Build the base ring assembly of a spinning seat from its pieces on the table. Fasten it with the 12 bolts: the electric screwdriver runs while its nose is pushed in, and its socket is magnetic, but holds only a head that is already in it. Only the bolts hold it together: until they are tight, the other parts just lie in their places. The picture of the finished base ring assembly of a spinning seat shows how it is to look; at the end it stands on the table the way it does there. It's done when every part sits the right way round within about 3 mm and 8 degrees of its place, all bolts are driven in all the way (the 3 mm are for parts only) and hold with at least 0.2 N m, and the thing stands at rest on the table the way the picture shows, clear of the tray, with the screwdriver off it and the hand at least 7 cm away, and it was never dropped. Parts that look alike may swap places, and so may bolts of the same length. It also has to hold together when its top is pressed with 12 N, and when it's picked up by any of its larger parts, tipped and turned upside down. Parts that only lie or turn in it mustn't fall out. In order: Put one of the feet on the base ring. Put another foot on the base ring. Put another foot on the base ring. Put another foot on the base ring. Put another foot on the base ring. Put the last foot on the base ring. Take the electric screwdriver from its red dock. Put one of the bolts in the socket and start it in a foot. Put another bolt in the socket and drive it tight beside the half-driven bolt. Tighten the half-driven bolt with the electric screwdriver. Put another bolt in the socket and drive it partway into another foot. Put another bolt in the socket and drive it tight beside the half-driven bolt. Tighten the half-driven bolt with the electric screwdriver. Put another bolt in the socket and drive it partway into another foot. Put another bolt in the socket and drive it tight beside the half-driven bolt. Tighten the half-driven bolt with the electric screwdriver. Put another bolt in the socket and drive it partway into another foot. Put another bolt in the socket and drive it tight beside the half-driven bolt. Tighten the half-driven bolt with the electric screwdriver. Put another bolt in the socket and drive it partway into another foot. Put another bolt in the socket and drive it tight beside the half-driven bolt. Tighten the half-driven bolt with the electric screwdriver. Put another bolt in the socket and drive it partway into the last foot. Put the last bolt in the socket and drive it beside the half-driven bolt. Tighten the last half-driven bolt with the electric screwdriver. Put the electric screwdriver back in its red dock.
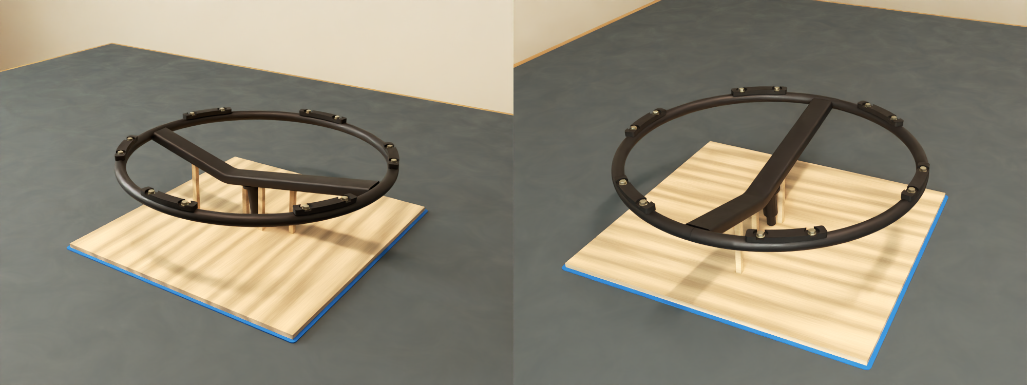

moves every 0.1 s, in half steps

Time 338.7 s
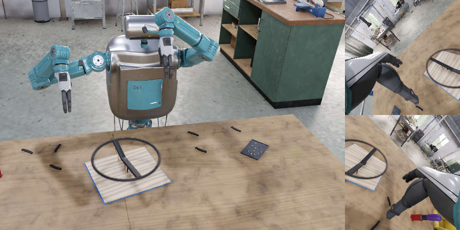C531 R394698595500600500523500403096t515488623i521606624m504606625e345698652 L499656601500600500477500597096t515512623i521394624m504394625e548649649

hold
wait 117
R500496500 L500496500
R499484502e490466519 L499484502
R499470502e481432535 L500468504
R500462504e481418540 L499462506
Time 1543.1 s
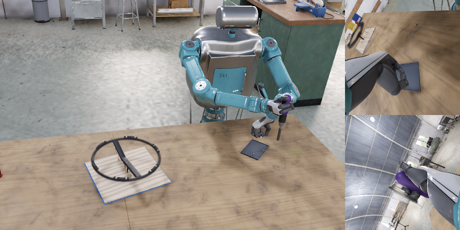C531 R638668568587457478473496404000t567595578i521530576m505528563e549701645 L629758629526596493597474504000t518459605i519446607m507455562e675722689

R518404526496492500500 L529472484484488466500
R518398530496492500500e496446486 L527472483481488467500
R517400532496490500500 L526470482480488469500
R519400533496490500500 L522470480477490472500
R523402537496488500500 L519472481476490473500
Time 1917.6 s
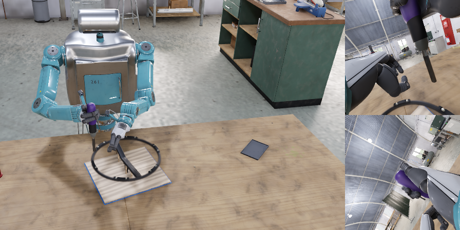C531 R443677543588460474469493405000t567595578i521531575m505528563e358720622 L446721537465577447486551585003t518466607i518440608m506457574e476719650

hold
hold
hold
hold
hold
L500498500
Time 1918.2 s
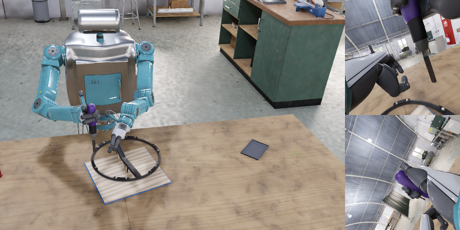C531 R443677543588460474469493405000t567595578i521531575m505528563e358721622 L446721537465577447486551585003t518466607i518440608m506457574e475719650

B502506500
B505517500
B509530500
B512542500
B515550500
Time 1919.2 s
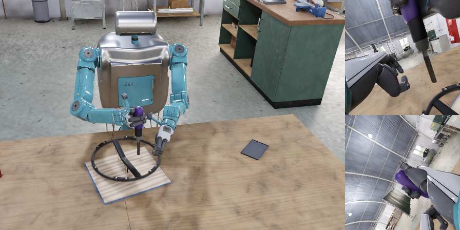C531 R491677541588460474469493405000t567595578i521531575m505528563e403721620 L494721535464577447485551585003t518466607i518440608m506457574e520719648

B511536500
B508524500
B503511500
hold
hold
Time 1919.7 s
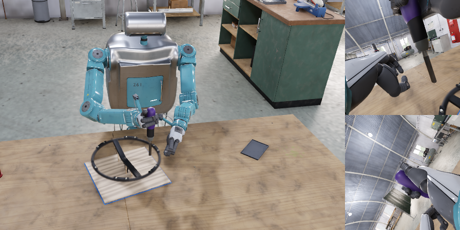C531 R500676540588459474469493405000t567595578i521531575m505528563e415721620 L503721535465577447486552584003t518466607i518440608m506457574e532719648

hold
hold
hold
hold
L500500500
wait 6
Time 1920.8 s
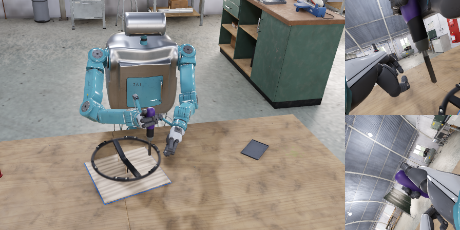C531 R500677540588460474469493405000t567595578i521531575m505528563e415721620 L503721534465577447485551584003t518466607i518440608m506457574e532719648

hold
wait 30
L495500509502500501500
L488500518505500503500e506510506
L478500536511500506500e515518510
L469498554516500509500e522522514
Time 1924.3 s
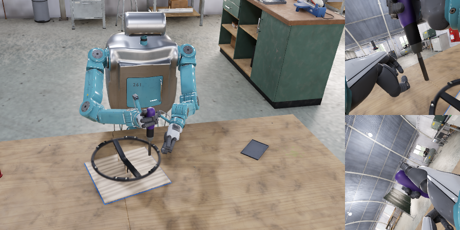C531 R500677540588460474469493405000t567595578i521531575m505528563e415721619 L500721540462579451484546587003t518466607i518440608m506457574e534721649

L457500572519500510500e530522516
L447504585523500512500e534516516
L448510592527498513500e538508514
L453510595529496513500e539498508
L459514596533492511500e538492502
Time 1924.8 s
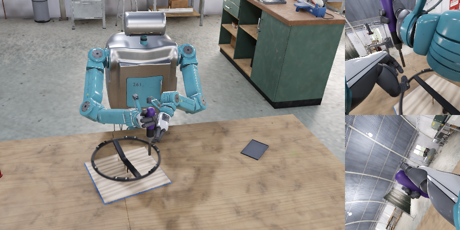C531 R500677540588460474469493405000t567595578i521531575m505528563e415721620 L487723564454583467477524594003t518466607i518440608m506457574e542725653

L464518596534490509500e520498502
L470522593535486507500
L477524588535484507500e491510504
L487528579534482505500e504496497
L495534568533478502500e513484493
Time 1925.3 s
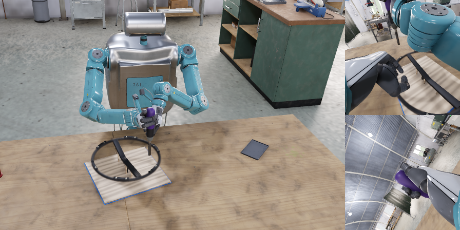C531 R500677540588460474469493405000t567595578i521531575m505528563e415721619 L480730587452586485462494592003t518466607i518440608m506457574e544726654

L505536557532476499500e516478491
L512534550530474498500e516476488
L519536540528472495500e516476488
L527536530526472494500e517472489
L532534522524470493500e519470490
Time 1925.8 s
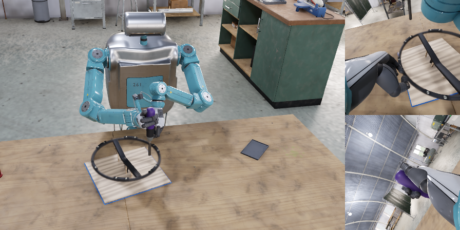C531 R500676540588460474469493405000t567595578i521531575m505528563e415721620 L485740598456590496440474575003t518466607i518440608m506457574e549720652

L537534516523470492500e517470489
L543534509520468488500e517468489
L546536502518468487500e517466489
L552534496516468488500e517466489
L558532490514468487500e516464491
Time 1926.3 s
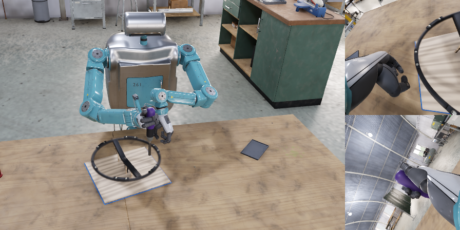C531 R500677540588460474469493405000t567595578i521531575m505528563e415721620 L498749600466594500418471549003t518466607i518440608m506457574e554712649

L560530485513466484500e511462488
L561528483511466483500e507460488
L562526481510466482500e504462488
L565522481508468481500e499462488
L566520479506468481500e493462487
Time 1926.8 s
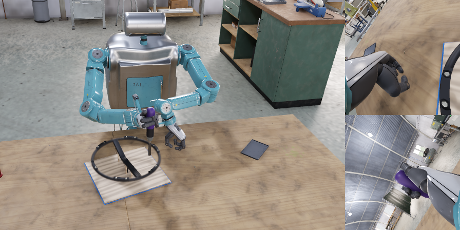C531 R500677540588460474469493405000t567595578i521531575m505528563e415721620 L516757595481598500404481519003t518466607i518440608m506457574e556702646

L566516474504468480500e487464486
L568514471502468479500
L570514472502468479500
L563514475502470480500e473500492
L557512479501474482500
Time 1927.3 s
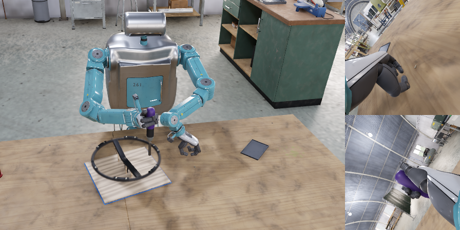C531 R500676540588460474469493405000t567595578i521531575m505528563e415721619 L534761588499600501401499489003t518466607i518440608m506457574e551698643

L541506483499482486500
L525504491499490490500
L514502496500494496500
hold
hold
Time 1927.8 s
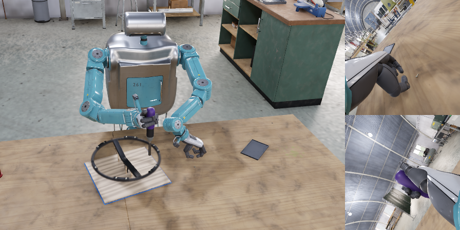C531 R500677540588460474469493405000t567595578i521531575m505528563e415721620 L540762586505600501402505482003t518466607i518440608m506457574e547698643

hold
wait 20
L499504497
L502512492
L505524482498498499500
L507534474
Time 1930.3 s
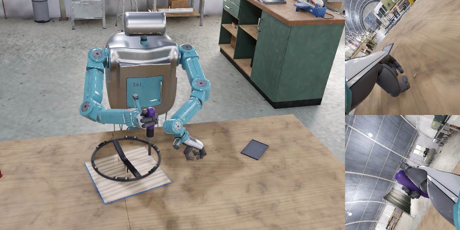C531 R500677540588460474469493405000t567595578i521531575m505528563e415721620 L540764584505600501402505481003t518466607i518440608m506457574e544700642

L505536478500498500500
L503534486
L502526492
L502516496498500499500
L501508498
